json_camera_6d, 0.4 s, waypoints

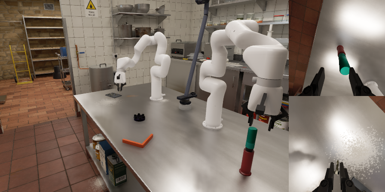R -227 -69 1745, -3 99 -13, -100 -2 6, 13. L 449 102 727, 2 95 31, -78 -19 60, 56. Camera 584, -2 -95 -31
{"right": {"position": [-0.227, -0.069, 1.745], "rotation": [-0.060, -0.129, -0.990, -0.998, -0.023, 0.063], "gripper": 0.013}, "left": {"position": [0.449, 0.102, 0.727], "rotation": [-0.631, 0.251, -0.734, -0.776, -0.185, 0.603], "gripper": 0.056}}

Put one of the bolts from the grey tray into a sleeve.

{"right": {"position": [-0.164, -0.039, 1.630], "rotation": [0.306, 0.132, -0.943, -0.952, 0.062, -0.301], "gripper": 0.000}, "left": {"position": [0.449, 0.102, 0.727], "rotation": [-0.631, 0.252, -0.734, -0.776, -0.185, 0.604], "gripper": 0.056}}
